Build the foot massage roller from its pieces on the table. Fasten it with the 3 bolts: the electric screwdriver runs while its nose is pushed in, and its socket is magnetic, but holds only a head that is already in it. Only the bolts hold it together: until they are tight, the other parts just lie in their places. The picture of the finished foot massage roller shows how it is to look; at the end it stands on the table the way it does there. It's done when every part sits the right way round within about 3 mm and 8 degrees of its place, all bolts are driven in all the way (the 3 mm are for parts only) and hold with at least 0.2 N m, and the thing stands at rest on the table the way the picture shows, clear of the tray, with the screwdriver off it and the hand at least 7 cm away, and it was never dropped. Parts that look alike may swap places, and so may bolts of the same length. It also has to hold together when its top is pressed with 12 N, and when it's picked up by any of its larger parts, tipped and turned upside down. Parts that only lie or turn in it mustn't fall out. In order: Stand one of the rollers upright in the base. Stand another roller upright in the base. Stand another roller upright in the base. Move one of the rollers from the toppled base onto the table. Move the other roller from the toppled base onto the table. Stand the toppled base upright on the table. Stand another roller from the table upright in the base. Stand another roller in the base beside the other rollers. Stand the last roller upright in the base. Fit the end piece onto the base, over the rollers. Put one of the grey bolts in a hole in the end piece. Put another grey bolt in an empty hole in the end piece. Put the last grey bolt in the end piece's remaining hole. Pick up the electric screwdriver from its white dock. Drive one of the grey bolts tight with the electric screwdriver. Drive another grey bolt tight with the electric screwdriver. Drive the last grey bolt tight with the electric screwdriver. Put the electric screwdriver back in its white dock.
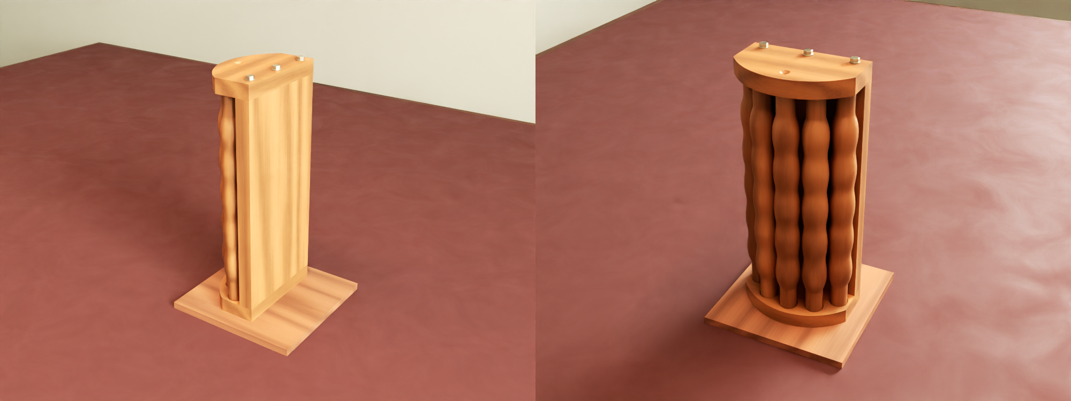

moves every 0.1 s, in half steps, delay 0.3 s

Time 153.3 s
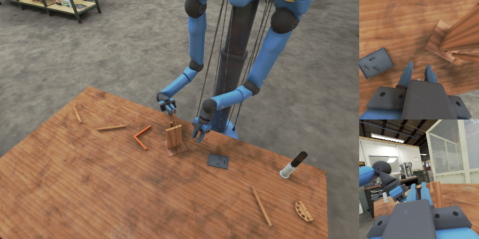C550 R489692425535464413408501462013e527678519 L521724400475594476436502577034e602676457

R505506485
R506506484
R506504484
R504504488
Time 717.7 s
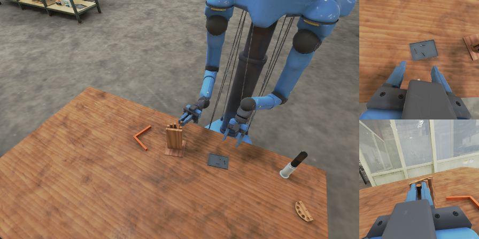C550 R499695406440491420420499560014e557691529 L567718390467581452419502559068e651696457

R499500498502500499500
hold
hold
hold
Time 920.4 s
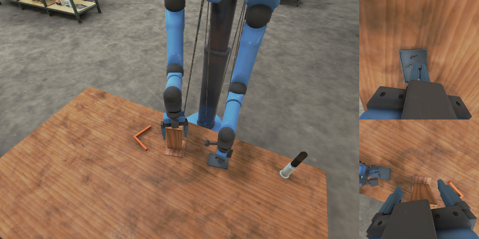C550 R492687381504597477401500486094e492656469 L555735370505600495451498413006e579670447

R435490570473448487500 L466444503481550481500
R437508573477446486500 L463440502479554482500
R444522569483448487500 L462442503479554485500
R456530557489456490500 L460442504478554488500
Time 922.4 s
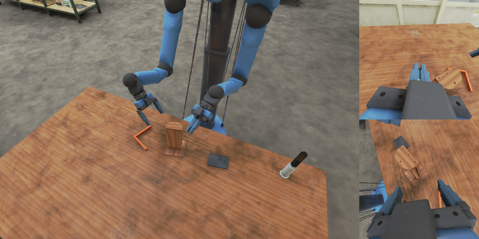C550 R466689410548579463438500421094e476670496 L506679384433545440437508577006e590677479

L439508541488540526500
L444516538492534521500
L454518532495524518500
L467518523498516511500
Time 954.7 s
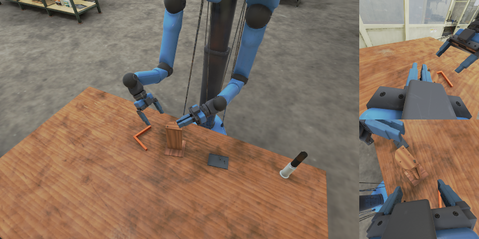C550 R466689410548579463438500422094e476670496 L497678391412525460460507591012e591677479

L581558470531452466500
L579562476535454469500
L577568479538454471500
L575574483538454474500
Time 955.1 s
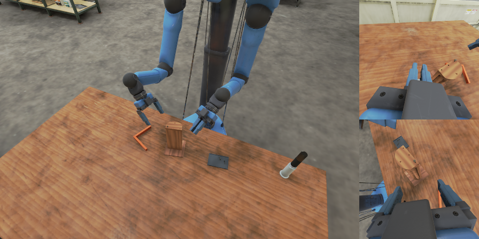C550 R466689410548579463438500422094e476670496 L518686382444557440429505570012e591677480

L572580487540454477500
L569582489543454482500
L567582490544454487500
L566580491545454488500
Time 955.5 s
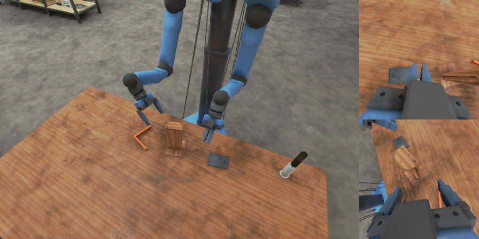C550 R466689410548579463438500422094e476670496 L535703378478581446409503542012e587677474

L558574494542456492500
L548566498540458496500
L538554500535464499500
L529540498527472502500
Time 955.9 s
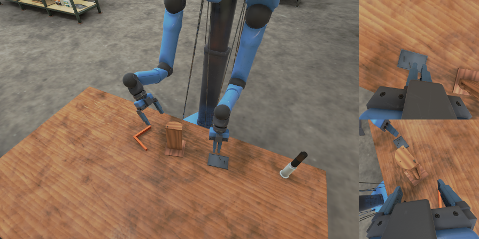C550 R466689410548579463438500422094e476670496 L548719375497595468401502513012e584676466

L521530499521480503500
L513518501514488503500
L506508501506494501500
L503502501
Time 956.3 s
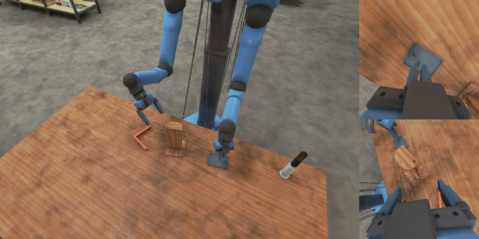C550 R466689410548579463438500422094e476670496 L556732375502600494401501486012e581673453

hold
L500500500
hold
hold
hold
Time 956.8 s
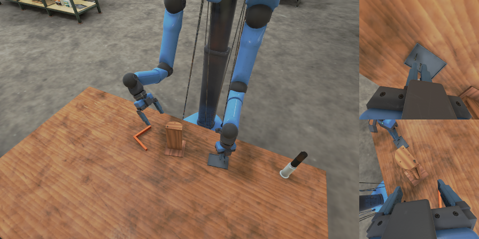C550 R466689410548579463438500422094e476670496 L557733375501600496401501484012e581672452

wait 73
L500504500
L497508499
L494516499
L494524499500498500500
L494528499
L494526499
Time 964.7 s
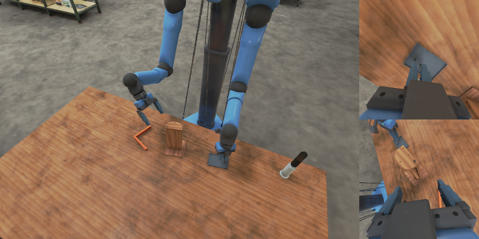C550 R466689410548579463438500422094e476670496 L557735375501600496401501484012e581672451

L496518500
L497512502
L499508503
L500506500
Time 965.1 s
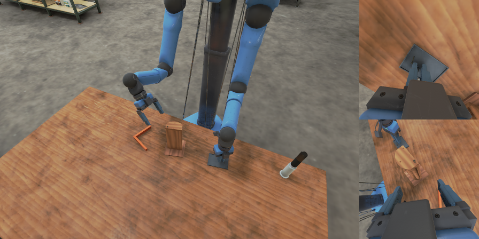C550 R466689410548579463438500422094e476670496 L556741374501600497401501483012e580672450

L500504500500500500488
hold
hold
hold
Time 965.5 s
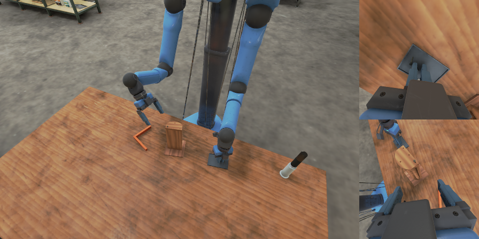C550 R466688411548579463438500422094e476670496 L555742375501600496401501483012e580672450

hold
hold
hold
hold
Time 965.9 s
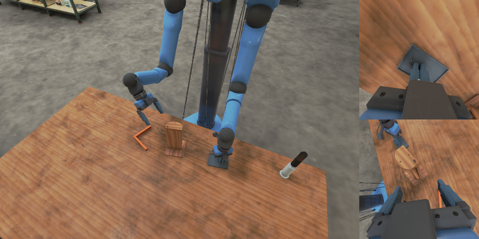C550 R466689411548579463438500422094e476670496 L555742374501600496401500483006e580672450

L503502501
L503492501
L503482501
L502474499
L500476500
L500486500
hold
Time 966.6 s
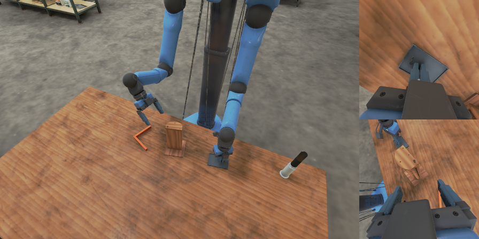C550 R466689410548579463438501422094e476670496 L555740374501600496401501483006e580672451

hold
hold
hold
hold
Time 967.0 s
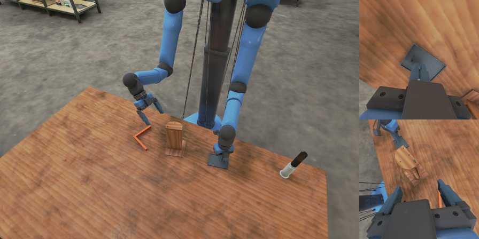C550 R466689410548579463438500422094e476670496 L555737374501600496401501483006e581672451

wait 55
R503498501 L498496501498502501500
R507494500501502502500 L494490502496506500500
R518490503501504502500 L487480501490512499500
R528486503500504500500 L482470502485518498500
R537482502500506500500 L476460503478526500500
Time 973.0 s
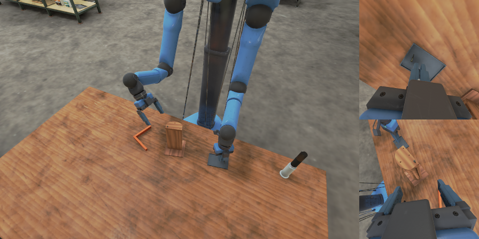C550 R467688410547580463438500422094e477670496 L555736374501600495401500485006e581672452

R544480503500506500500 L465448505475534502500
R543480504500506500500 L458434508470540505500
R537482502500506500500 L450424508465544508500
R527488502 L443418508464546511500
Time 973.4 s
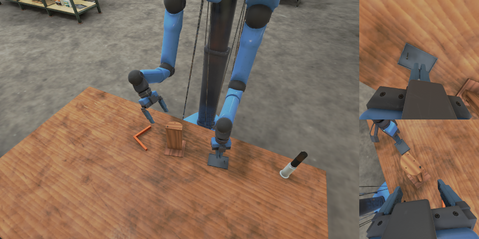C550 R475684411545580461434500425094e480671498 L549726375499598479400500505006e581674459

R514492500 L438418506465548515500
R507496500502500499500 L434420509467548519500
L431422511466546521500
L430426513468546525500
